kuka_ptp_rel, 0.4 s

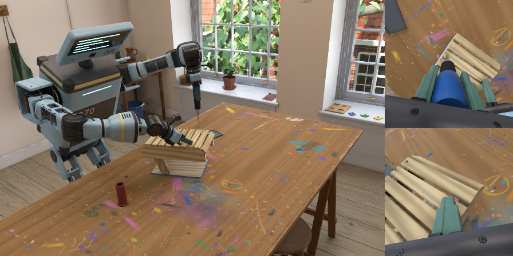R joints 109 11 -96 71 -80 30 -16, 622 120 187, 28 75 -60, 93 -36 0, 0. L joints 132 41 -88 84 96 -104 -91, 563 272 350, 7 8 -99, 71 -70 0, 36. Torso joints 423. Base. Camera 1536 -932 868, -59 70 -40, 78 63 -6

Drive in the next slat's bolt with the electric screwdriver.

R: GRIP(0.2)
L: GRIP(26.2)
